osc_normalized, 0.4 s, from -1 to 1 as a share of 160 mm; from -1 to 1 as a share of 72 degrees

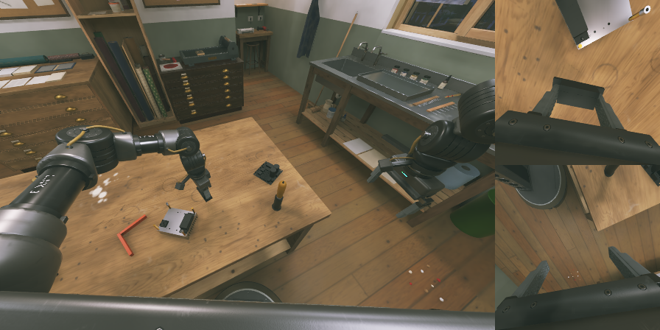R 400 -400 371, 0 0 -100, 97 23 0, 110. L 537 218 153, 1 1 -100, 76 65 1, 63. Base. Camera 129 2 798, 66 2 -75, 3 -100 0

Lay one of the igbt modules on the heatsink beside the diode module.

[0.000, 0.000, 0.000, 0.000, 0.000, 0.000, -1.00, -0.368, 0.418, -0.011, 0.000, -0.002, -0.276, 0.03, 0.000, 0.000, 0.000]
